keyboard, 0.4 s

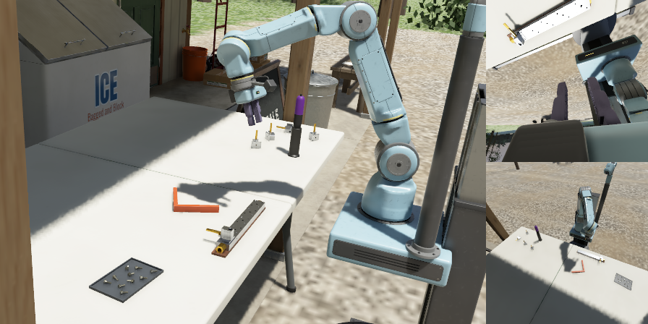R 61 423 1415, 32 93 -17, 50 -1 87, 29. Base. Camera 720, 3 36 93, 100 -9 0

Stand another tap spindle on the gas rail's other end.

B 0 -118 0.0
